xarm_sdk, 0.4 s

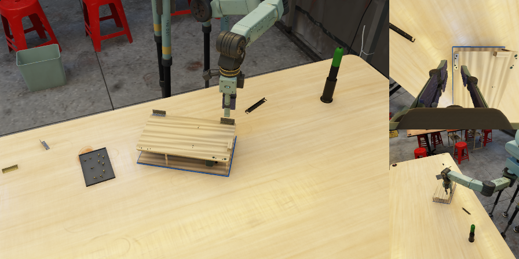R 774 -134 892, 0 0 -100, 85 -53 0, 30. Base. Camera 1669 -548 1713, -70 23 -68, 33 94 -3
arm.set_servo_cartesian([773.9, -134.1, 891.6, -180.0, 0.1, 58.2])
arm.set_gripper_position(212)
base.move(0.0, 0.0, 0.0)

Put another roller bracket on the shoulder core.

arm.set_servo_cartesian([773.9, -134.3, 891.6, -180.0, 0.1, 58.2])
base.move(-1.2, -17.5, 0.0)
